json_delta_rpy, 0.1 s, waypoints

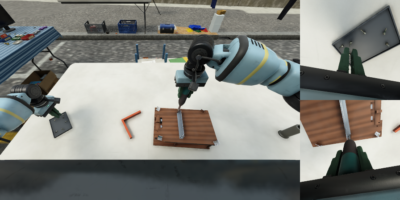R 479 -157 239, 0 -1 -100, 0 100 -1, 32. L 489 563 40, 0 0 -100, -99 13 0, 6. Base. Camera 156 0 610, 62 0 -78, 0 -100 0

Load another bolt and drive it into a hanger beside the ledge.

{"right": {"position": {"x": 0.1, "y": 0.2, "z": 0.4}, "rotation": {"roll": 0.0, "pitch": 0.4, "yaw": 0.3}, "grip": 0.00}, "left": {"position": {"x": 0.1, "y": 0.1, "z": -4.5}, "grip": 0.07}, "base": {"forward": 0.0, "left": 0.4, "turn_left": 0.0}}
